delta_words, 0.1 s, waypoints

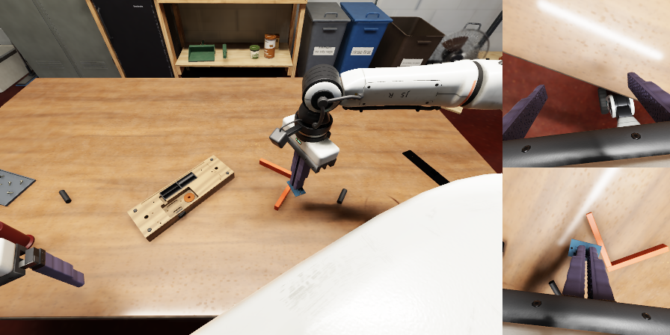R 116 457 334, 0 100 0, -46 0 89, 5. L -395 467 75, 0 100 0, 87 0 49, 128. Base. Head -30 50. Camera 550, 0 77 64, 100 0 0

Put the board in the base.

R left 95 down 2 near 3 ccw 33 close 5 L up 1 tipaway 0 B500500500 E503500
